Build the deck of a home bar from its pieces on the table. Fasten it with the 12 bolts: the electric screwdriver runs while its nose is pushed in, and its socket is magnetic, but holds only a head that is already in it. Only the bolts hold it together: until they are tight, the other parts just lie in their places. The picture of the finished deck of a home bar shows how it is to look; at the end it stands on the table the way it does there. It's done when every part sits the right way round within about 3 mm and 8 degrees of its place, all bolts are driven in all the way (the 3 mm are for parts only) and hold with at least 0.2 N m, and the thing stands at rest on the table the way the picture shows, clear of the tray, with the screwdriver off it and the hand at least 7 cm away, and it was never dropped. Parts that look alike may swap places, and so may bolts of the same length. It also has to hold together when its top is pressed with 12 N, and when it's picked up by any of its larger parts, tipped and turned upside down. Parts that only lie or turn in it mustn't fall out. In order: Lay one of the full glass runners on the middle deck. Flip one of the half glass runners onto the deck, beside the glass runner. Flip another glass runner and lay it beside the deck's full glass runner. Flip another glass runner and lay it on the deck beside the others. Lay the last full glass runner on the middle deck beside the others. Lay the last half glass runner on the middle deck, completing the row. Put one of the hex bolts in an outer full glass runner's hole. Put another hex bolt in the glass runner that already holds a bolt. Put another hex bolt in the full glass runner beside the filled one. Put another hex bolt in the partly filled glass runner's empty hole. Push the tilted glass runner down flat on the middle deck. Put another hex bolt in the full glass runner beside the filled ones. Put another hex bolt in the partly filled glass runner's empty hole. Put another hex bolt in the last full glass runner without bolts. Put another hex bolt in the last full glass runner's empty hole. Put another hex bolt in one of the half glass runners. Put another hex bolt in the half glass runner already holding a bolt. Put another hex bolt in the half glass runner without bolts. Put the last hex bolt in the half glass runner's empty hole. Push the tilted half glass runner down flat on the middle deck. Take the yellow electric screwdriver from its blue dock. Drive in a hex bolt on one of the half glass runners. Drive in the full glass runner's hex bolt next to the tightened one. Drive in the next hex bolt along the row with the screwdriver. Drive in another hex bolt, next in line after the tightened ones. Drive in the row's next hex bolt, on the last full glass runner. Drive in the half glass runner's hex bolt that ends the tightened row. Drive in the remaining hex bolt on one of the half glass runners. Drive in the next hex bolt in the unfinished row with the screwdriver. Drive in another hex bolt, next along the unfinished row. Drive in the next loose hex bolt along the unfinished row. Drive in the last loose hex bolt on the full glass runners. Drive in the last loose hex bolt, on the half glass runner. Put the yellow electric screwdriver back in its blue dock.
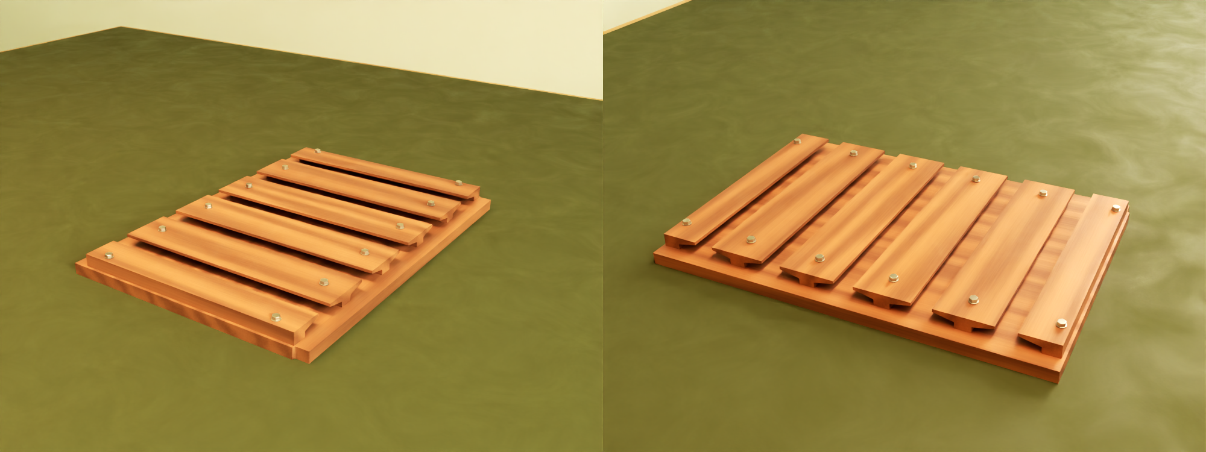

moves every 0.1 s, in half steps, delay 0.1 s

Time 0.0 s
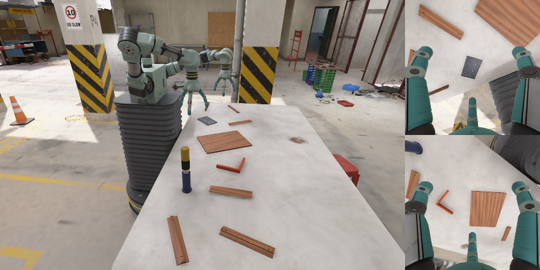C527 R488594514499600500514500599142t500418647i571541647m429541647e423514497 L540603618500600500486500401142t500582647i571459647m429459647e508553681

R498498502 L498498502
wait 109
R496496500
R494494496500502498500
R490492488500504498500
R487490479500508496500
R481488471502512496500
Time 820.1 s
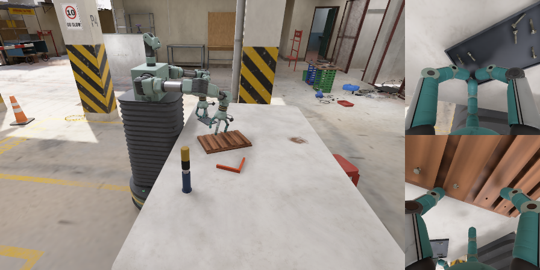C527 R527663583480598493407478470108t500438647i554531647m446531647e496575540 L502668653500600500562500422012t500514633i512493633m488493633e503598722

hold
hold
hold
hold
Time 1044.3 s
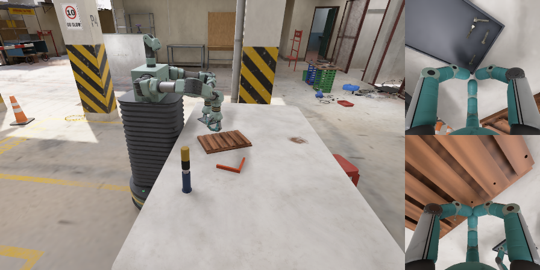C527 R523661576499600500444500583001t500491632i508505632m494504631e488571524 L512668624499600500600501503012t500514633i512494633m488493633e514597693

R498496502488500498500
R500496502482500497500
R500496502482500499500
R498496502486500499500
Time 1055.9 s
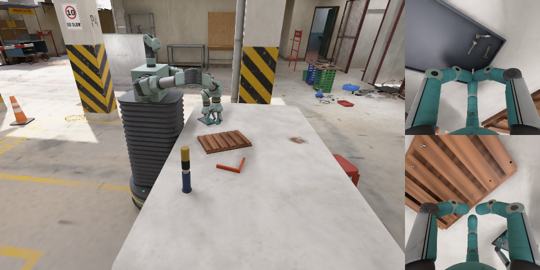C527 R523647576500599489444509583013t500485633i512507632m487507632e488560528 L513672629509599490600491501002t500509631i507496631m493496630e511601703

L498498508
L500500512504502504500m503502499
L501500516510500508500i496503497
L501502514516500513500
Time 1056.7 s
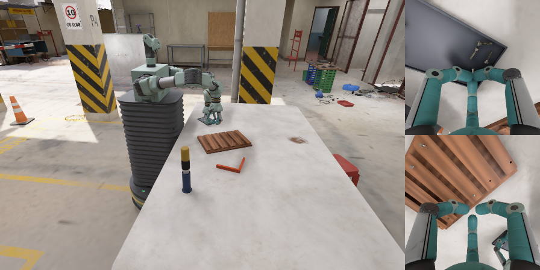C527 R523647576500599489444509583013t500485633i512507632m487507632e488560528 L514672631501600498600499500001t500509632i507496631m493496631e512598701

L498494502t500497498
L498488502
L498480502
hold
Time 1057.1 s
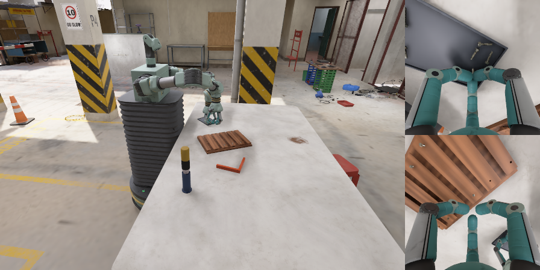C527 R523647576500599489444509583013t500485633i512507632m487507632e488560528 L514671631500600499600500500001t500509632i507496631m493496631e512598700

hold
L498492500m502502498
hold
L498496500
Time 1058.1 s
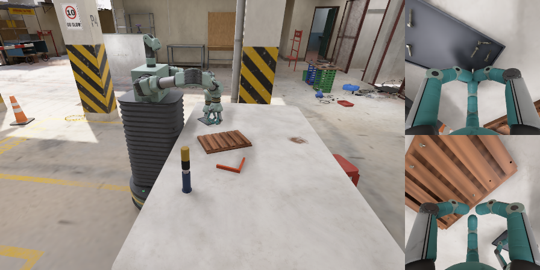C527 R523647576500599489444509583013t500485633i512507632m487507632e488560528 L513669631500600499600500500001t500509632i507496631m493496631e512596700

hold
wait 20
Li495503496
Lm502501500
hold
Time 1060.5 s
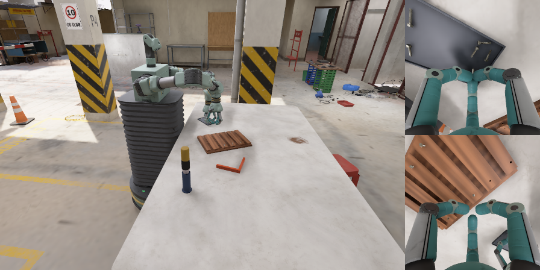C527 R523647576500599489444509583013t500485633i512507632m487507632e488560528 L513669631500600499600500500001t500509632i507496631m493496631e512597700

hold
Lm502501499
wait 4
Li495503495
L506494498
L516488497500498500500
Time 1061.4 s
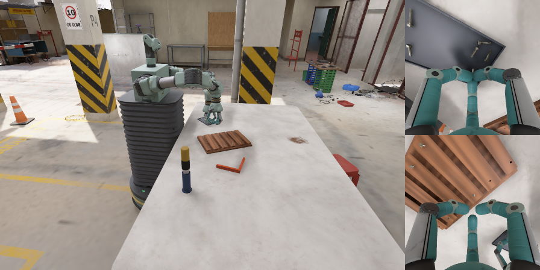C527 R523647576500599489444509583013t500485633i512507632m487507632e488560528 L513669631500600499600500500001t500509632i507496631m493496631e512597700

L538484493500492500500
L558482490500486500500
L583482485500478500500
L599486482500472500500
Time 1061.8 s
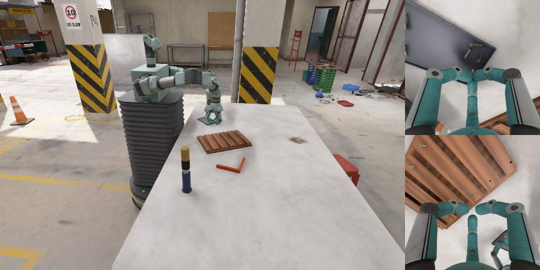C527 R523647576500599489444509583013t500485633i512507632m487507632e488560528 L518668631500600499600500503001t500509632i507496631m493496631e513595699

L607492482500470500500
L601502484500470498500
L583512487500476498500
L560520490500482498500
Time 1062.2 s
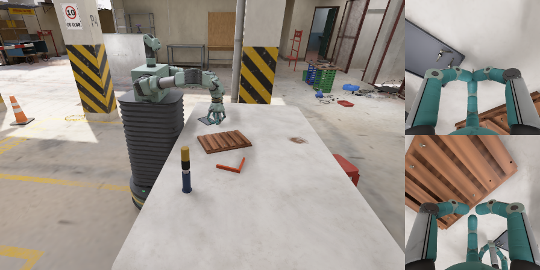C527 R523647576500599489444509583013t500485633i512507632m487507632e488560528 L533667628500600500598501518001t500509632i507496631m493496631e514594694

L536524495500488498500
L518526499
L506522500
Lt500498498i496502496m501501500
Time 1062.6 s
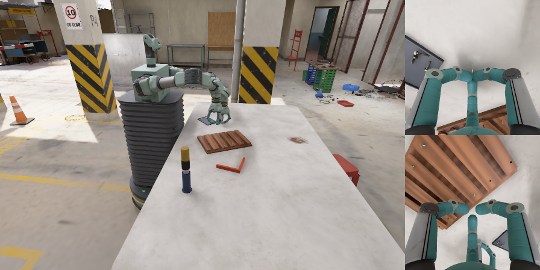C527 R523647576500599489444509583013t500485633i512507632m487507632e488560528 L541670627500600500597500525001t500509632i507496631m493496631e514597690

L500506500500500500500t500499500i498501499
Lt500501500i501500500m499500500
Lt500502500i502499500m498499500
hold
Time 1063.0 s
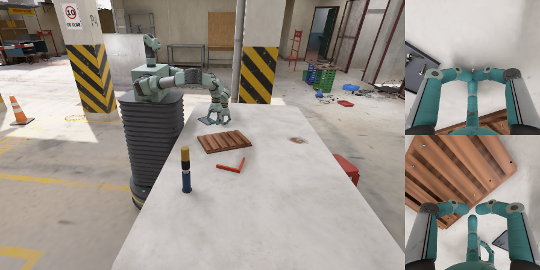C527 R523647576500599489444509583013t500485633i512507632m487507632e488560528 L542672627500600500597500526002t500510632i507496631m493496631e514598690

Lt500502500i502499500
Lt500503501i503498501m497498501
hold
L498494500i502499501
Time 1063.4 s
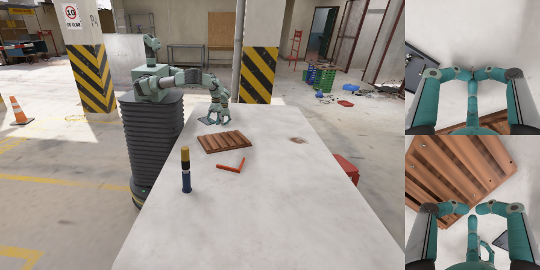C527 R523647576500599489444509583013t500485633i512507632m487507632e488560528 L542673627500600500597500526007t500512632i510494632m491495632e514598690

L498492500
L498488498500496498500m499499500
L502486496502478498500
L506484494504456494500
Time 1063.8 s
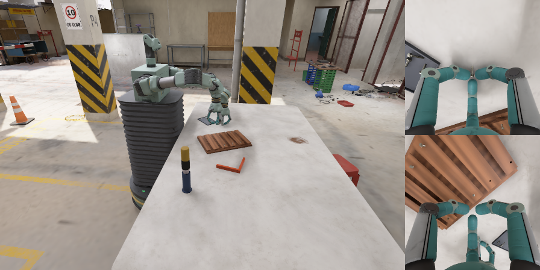C527 R523647576500599489444509583013t500485633i512507632m487507632e488560528 L542672627500600500597500526011t500514633i511493632m489493632e514598690

L512486492508426492500
L516488491510400490500
L521492487512382488500
L521492487513376486500
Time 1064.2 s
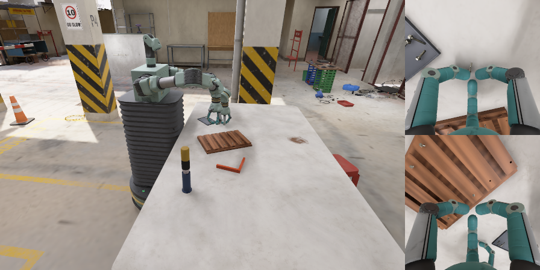C527 R523647576500599489444509583013t500485633i512507632m487507632e488560528 L544670626503600504584496554011t500514633i511493632m488493632e515598687

L518494489510390488500
L514494491508412490500
L508496496506442494500
hold
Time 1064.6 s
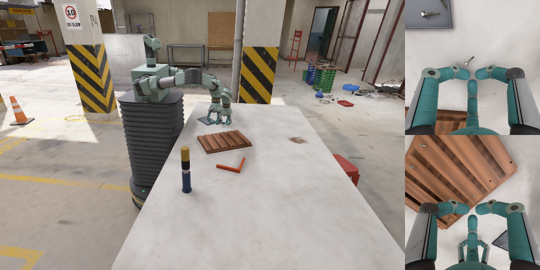C527 R523647576500599489444509583013t500485633i512507632m487507632e488560528 L547670624504599511539488591012t500514633i511493632m488493632e515599680

hold
L498498500500496498500
hold
hold
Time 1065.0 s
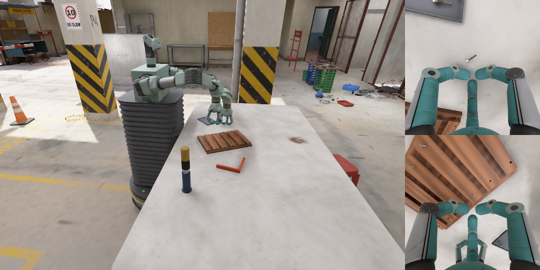C527 R523647576500599489444509583013t500485633i512507632m487507632e488560528 L547670624503599514526486596012t500514633i511493632m488493632e515599678

hold
L498496502
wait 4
L498498502
L491498514
L483500531500498500500
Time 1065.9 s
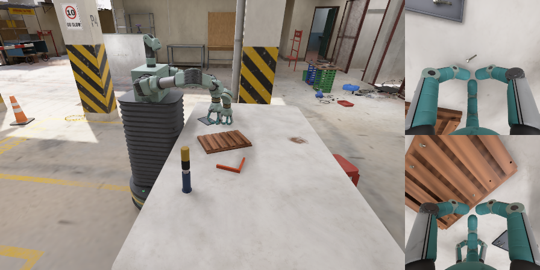C527 R523647576500599489444509583013t500485633i512507632m487507632e488560528 L547669624504599513526486596012t500514633i511493632m488493632e515599678

L474502545
L470504551498496500500
L474508541
L485512525
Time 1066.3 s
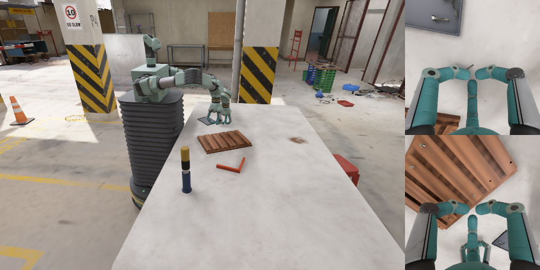C527 R523647576500599489444509583013t500485633i512507632m487507632e488560528 L545670629504599513525486596012t500514633i511493632m488493632e515600684

L494514512
L498512504
L498508502
L496504502
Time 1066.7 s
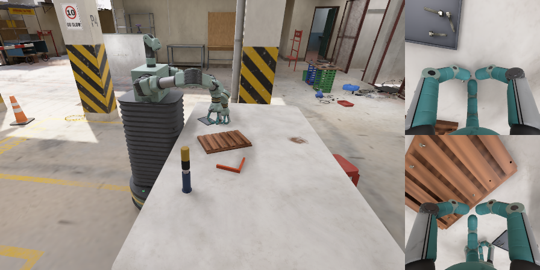C527 R523647576500599489444509583013t500485633i512507632m487507632e488560528 L543672632503599513524487596012t500514633i511493632m488493632e514601688

hold
Lt500498500i499500501m502501501
L498502502500498500500t500498499i498501499m502501499
L498502502500496500500t500496497i496503497m505503497
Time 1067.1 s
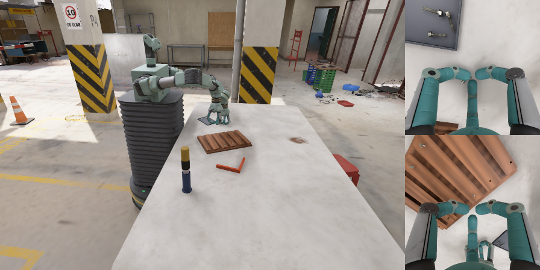C527 R523647576500599489444509583013t500485633i512507632m487507632e488560528 L543673632504599513524487596010t500513633i511494632m489493632e514602688

L498502502502498500500t500495497i494504496m506504496
Li496503498m504502498
Lm502501499
L498498502500498500500t500500501i499500500m501500500
